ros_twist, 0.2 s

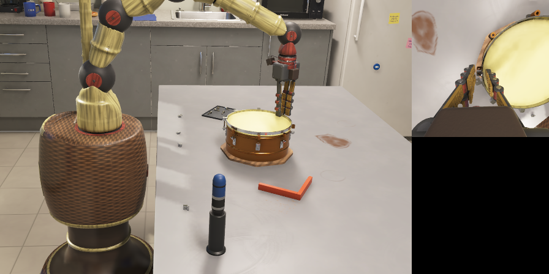R 696 -44 134, 1 0 -100, -83 -56 -1, 25. Base. Camera 264 -1623 694, 9 92 -39, 100 -8 3

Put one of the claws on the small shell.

twist: {linear: {x: -0.003, y: 0.001, z: 0.009}, angular: {x: 0.00, y: 0.00, z: 0.00}}
gripper: {position: 0.031}
cmd_vel: {linear: {x: 0.000, y: 0.000}, angular: {z: 0.00}}
